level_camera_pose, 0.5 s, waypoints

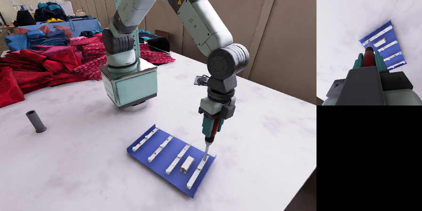R 162 358 366, 0 100 0, -86 0 -51, 35. Camera 553, -2 58 82, 100 3 0
R540590341500600500414500449035

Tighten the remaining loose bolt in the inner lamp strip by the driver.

R540590342500600500414500449025
